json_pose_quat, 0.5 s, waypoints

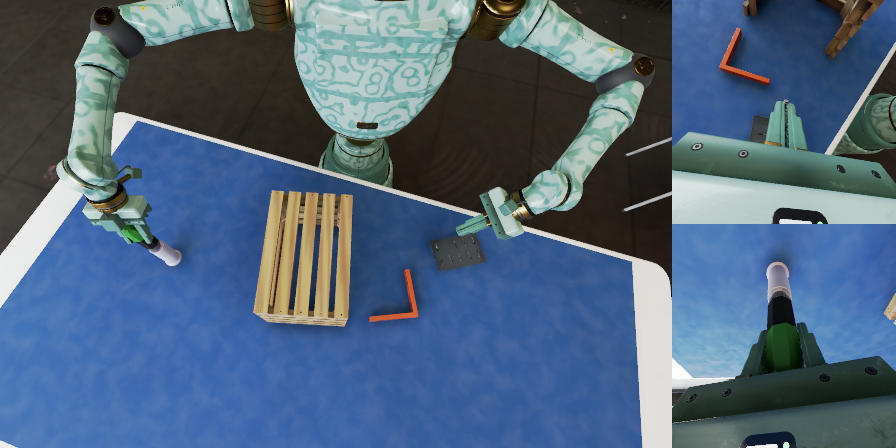R 507 -548 184, 29 2 -96, -7 100 0, 34. L 453 238 183, 15 -66 -74, -97 -23 0, 2. Base. Camera 766 -79 910, -40 0 -92, -4 100 2
{"right": {"position": [0.507, -0.548, 0.184], "rotation": [0.148, -0.033, 0.988, 0.005], "gripper": 0.034}, "left": {"position": [0.453, 0.238, 0.183], "rotation": [0.227, 0.729, -0.580, 0.284], "gripper": 0.002}, "base": [0.000, 0.000, 0.000]}

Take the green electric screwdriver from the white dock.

{"right": {"rotation": [0.149, -0.034, 0.988, 0.005], "gripper": 0.024}, "left": {"position": [0.453, 0.237, 0.188], "rotation": [0.245, 0.708, -0.598, 0.286], "gripper": 0.000}}
